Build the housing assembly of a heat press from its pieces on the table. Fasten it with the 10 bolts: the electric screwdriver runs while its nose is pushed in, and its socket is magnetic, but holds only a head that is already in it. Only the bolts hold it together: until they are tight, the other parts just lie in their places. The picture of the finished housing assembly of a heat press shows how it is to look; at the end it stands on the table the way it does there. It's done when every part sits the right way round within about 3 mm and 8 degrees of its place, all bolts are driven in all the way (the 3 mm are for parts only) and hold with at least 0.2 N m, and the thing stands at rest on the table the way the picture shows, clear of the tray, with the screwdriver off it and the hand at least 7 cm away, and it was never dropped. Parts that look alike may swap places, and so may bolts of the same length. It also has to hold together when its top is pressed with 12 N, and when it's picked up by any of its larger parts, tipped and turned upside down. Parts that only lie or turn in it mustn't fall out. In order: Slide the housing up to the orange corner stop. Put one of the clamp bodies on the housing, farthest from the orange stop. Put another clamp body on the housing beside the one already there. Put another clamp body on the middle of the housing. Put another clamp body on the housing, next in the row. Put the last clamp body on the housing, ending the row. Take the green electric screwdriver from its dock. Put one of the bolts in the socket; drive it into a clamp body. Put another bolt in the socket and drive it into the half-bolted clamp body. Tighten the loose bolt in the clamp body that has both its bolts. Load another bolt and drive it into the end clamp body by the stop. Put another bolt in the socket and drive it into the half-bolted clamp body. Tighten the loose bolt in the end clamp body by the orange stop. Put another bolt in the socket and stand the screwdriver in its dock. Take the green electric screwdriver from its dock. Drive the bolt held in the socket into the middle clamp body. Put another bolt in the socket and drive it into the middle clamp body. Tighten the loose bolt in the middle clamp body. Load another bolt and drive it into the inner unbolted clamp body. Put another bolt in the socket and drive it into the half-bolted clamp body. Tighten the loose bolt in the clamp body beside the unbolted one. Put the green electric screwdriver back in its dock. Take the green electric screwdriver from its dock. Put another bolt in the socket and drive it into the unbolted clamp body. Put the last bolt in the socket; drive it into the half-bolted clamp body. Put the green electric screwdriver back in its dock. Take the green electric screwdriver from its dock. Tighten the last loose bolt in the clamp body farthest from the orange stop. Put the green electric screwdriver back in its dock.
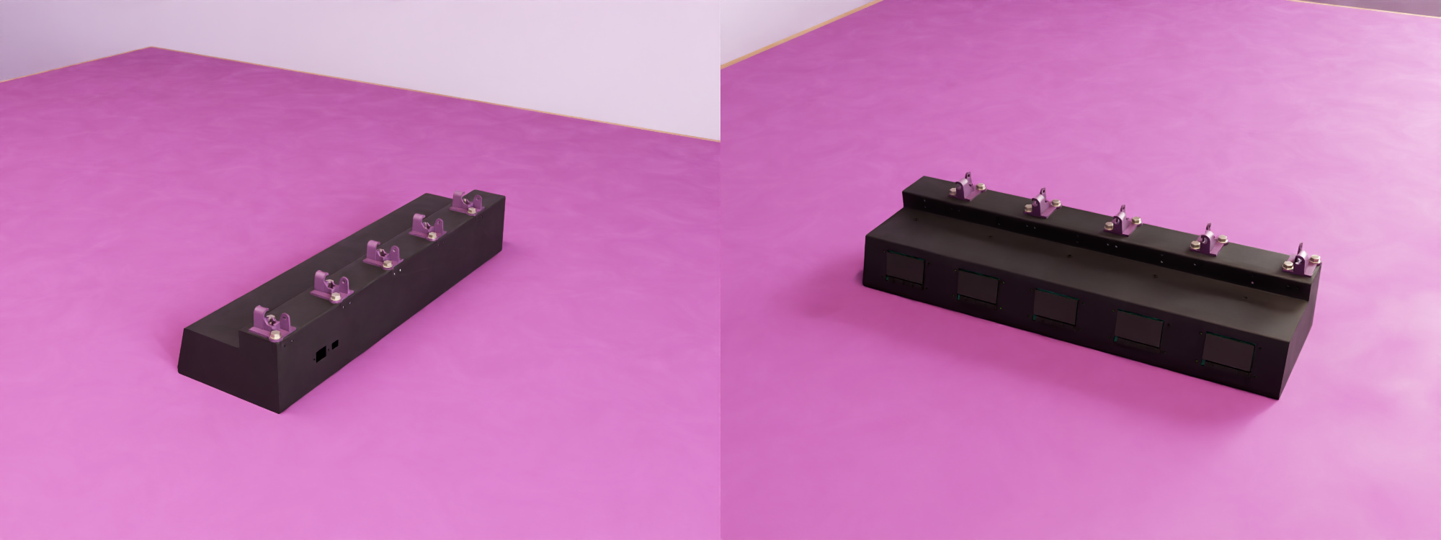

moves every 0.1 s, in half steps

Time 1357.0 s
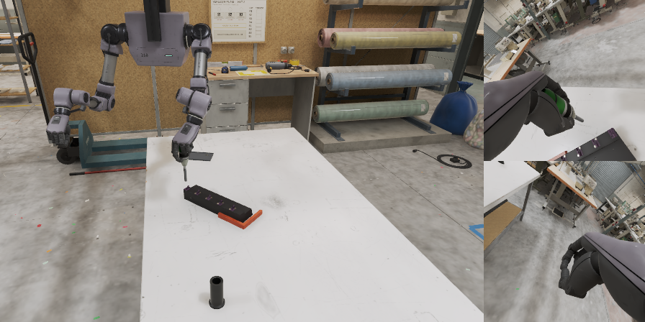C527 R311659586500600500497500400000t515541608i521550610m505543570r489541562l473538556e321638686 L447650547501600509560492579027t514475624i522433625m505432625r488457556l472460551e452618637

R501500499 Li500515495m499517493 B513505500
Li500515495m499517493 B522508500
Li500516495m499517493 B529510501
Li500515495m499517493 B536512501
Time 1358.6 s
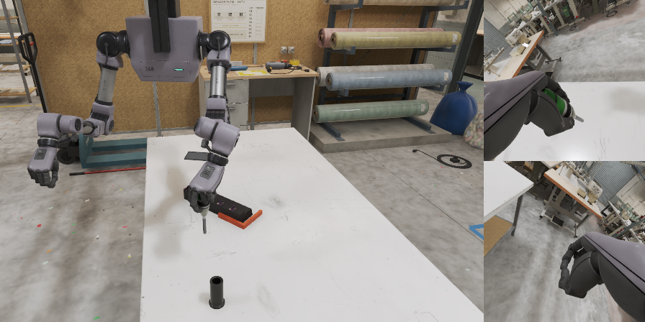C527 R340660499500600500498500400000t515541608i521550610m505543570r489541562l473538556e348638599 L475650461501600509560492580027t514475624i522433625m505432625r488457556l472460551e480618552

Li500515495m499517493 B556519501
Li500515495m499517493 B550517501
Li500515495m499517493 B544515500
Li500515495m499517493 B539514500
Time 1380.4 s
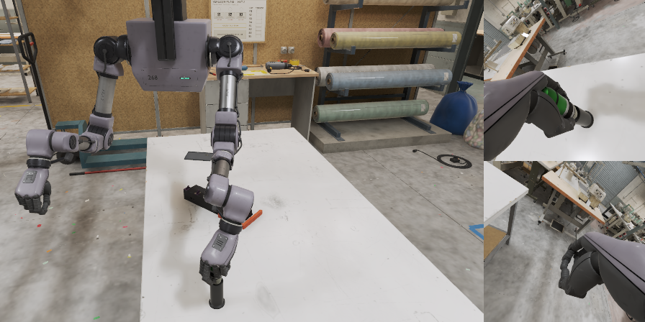C527 R351659464500600500498500400000t515541608i521550610m505543570r489541562l473538556e360638564 L486682425506600506560491579029t515476623i522432625m505433624r489460562l473462557e489619518

Ll500500498
Lt503466487r500500497l500500498
Ll500500498
Lr500499497l500499498
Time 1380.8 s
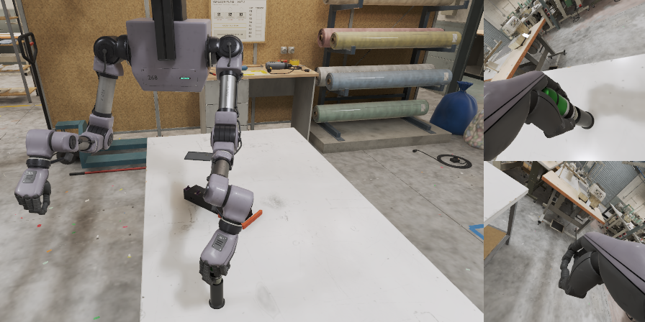C527 R351659464500600500498500400000t515541608i521550610m505543570r489541562l473538556e360638564 L486681425506600506560492579029t515477624i522433625m505434625r489460559l473462554e489619518

Ll500499498
Li498524491r500499498l500499498
Lr500499499
Lt503466487m500521490r500499499l500499499
Lr500499499l500499499
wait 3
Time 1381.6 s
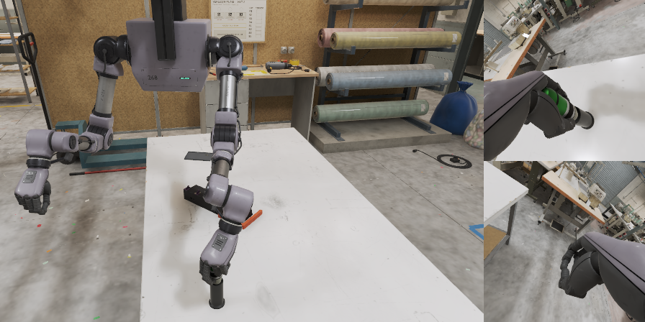C527 R351659464500600500498500400000t515541608i521550610m505543570r489541562l473538556e360638564 L486681425506600506560492579029t515477624i522433625m505434625r488457556l472460551e489619518

L504496504
L504488504
L503474503t504467488
L501456501
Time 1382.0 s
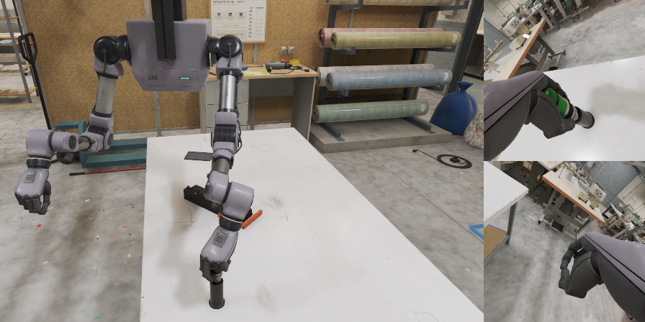C527 R351659464500600500498500400000t515541608i521550610m505543570r489541562l473538556e360638564 L486678425506600506560492579029t515478624i522434625m505434625r488457556l472460551e489619519

L501440501
L500432500i498523491
L500428503m500520491
L500432503t503467489i498522492
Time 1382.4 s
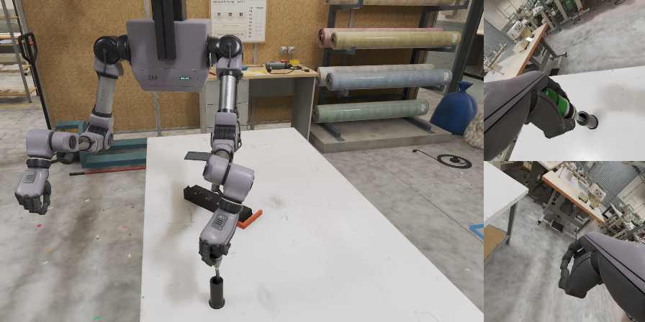C527 R351659464500600500498500400000t515541608i521550610m505543570r489541562l473538556e360638564 L486663426506600505560492580029t515478624i522434625m505434625r488457556l472460551e489620520

L500436500
L500446500t503468489
L501460499m500519491
L500476497t503469490i498520493m500518492
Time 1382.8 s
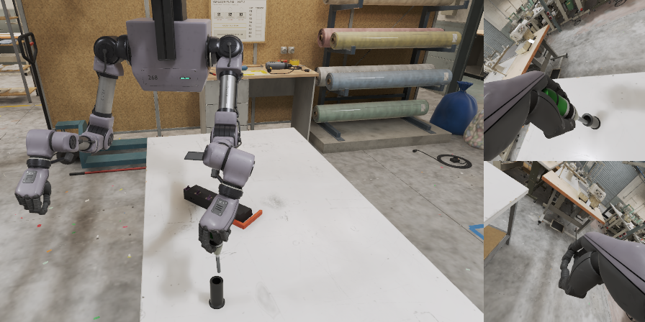C527 R351659464500600500498500400000t515541608i521550610m505543570r489541562l473538556e360638564 L486654426506600506560491580029t515478624i522434625m505435625r488457556l472460551e489619519

Lt503470490
Lm500517492
L500498500t503471491i498519493
Lt503472491
Lm500516492
Lt503473492
Lt503470491m500517492
Lt503468490i498520493m500518492
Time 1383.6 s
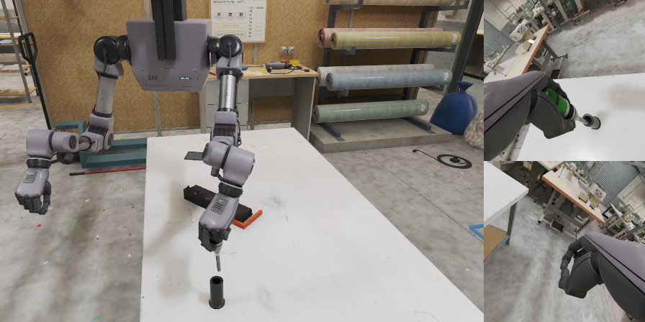C527 R351659464500600500498500400000t515541608i521550610m505543570r489541562l473538556e360638564 L486653426506600506560491579029t515479624i522435625m505435625r488457556l472460551e489618518

Lt503467489i498521492m500518491
hold
Lt504468489i498520492
hold
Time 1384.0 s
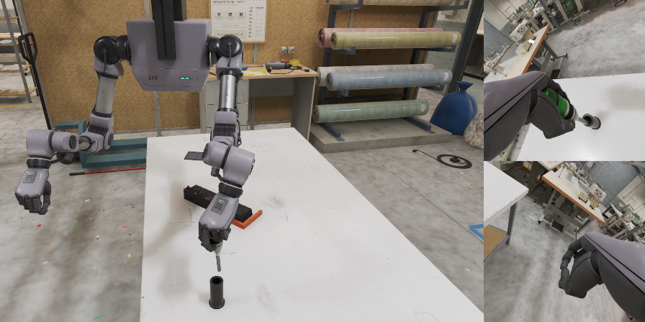C527 R351659464500600500498500400000t515541608i521550610m505543570r489541562l473538556e360638564 L486653426506600506560491579029t514479624i522435625m505435625r488457556l472460551e489618518

Lt504468490
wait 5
Lt504469490
hold
hold
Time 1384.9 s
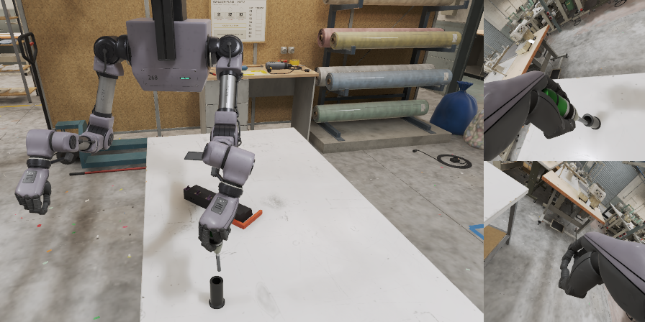C527 R351659464500600500498500400000t515541608i521550610m505543570r489541562l473538556e360638564 L486653426506600506560491579029t515479624i522435625m505435625r488457556l472460551e489618518

hold
Lt504468490
R503500506500496500500t500500499i500500499r500500501 L499494499499502501500
R508502512500492500500t500498500i500503500m500500502r500500502l500500502 L496490499499504501500
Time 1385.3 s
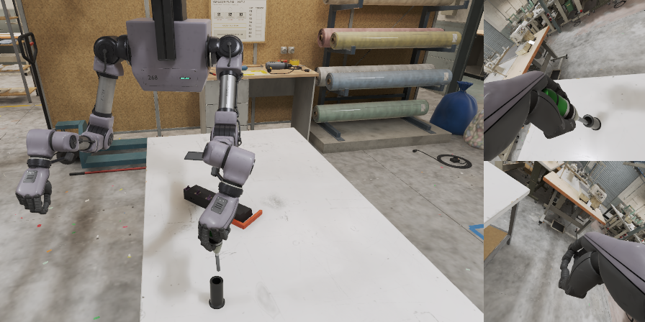C527 R351660465500600500500500400000t515541608i521550609m505543570r489541562l473538556e360638564 L486652426506600506561492579029t515479624i522435625m505435625r488457556l472460551e489618518

R513508525499484499500t500495500i500506500m500500504r500499504l500499503 L490486499499508504500
R519510539497476500500i500506501 L483480498496514507500
R525512550497470500500 L479476497498516509500
R530514554497466497500i500502500 L477472498496518510500
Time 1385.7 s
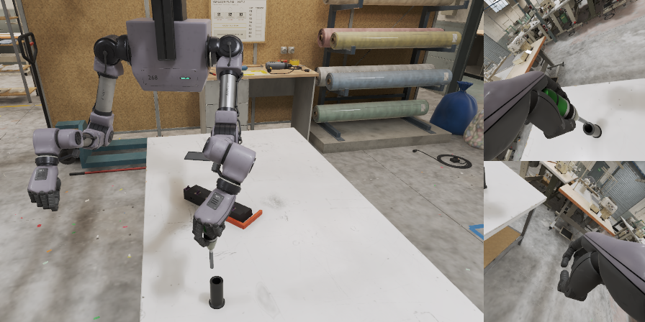C527 R356662474500600498519498402000t515536608i522557610m505543574r489540566l473537559e357638573 L482649425501600504569497572029t515479624i522435625m505435625r488457556l472460551e489617517

R530516554497464497500 L476470500496520510500
R531518555499462499500 L475468501496520510500
R531518555499462499500 L472470499496520510500
R533518556497464497500 L470470497495520512500
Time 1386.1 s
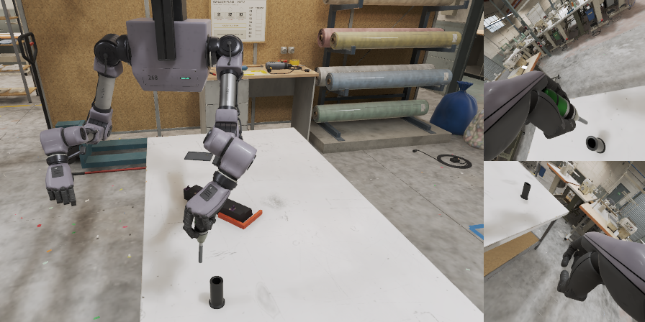C527 R363666486501600496545496411000t515536608i522557610m505543574r489540566l473537559e351636585 L476642425494600500579505561029t515479624i522435625m505435625r488457556l472460551e490615515

R531520558497464497500 L469472499496520513500
R530520557499464499500 L472472501498520511500
R530520554499462499500 L472472501496520510500
R530520551497464497500 L472474499496520510500
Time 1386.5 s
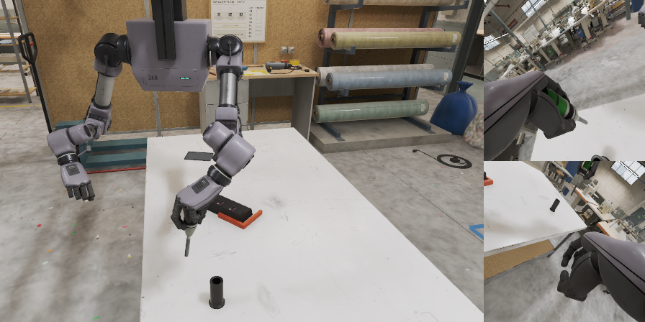C527 R369670498503600495568494427000t515536608i522557610m505543574r489540566l473537559e348634595 L469637425486599499587513548029t515479624i522435625m505436625r488457556l472460551e490613512

R531520552497464497500 L472474499496520510500
R530518554499464499500 L474472498496520510500
R531516555499464499500 L473472497495520512500t503468490
R531516552499464499500 L473474497498520511500
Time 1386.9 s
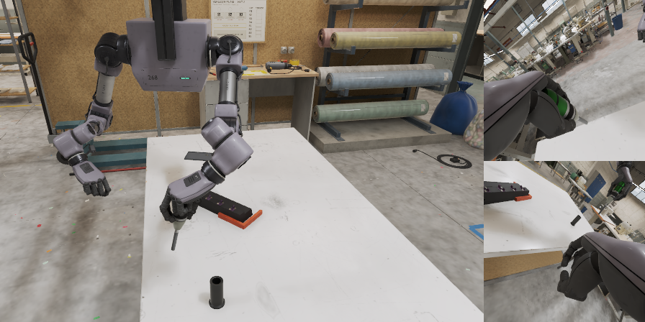C527 R376674510505600494585493447000t515536608i522557610m505543574r489540566l473537559e347631603 L463632425478597499592521534029t515479624i522435625m505436625r488457556l472460551e490609509

R533518554499464499500 L474472498498520511500
R533518554499462499500 L477470498496520510500
R531518552499462499500 L477472501496520510500
R528520552499464499500 L474472498495520512500
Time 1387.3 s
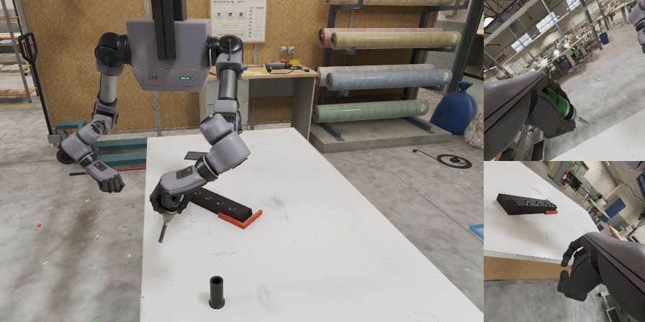C527 R383678521507600494596491473000t515536608i522557610m505543574r489540566l473537559e352631608 L457626425470595501594529519029t515479624i522435625m505436625r488457556l472460551e489603505

R525520552499466499500 L473472497495520512500
R527518557499464499500 L473470497496520510500
R530516557499464499500 L474472498496520510500
R533516556499464499500 L474474498496520510500
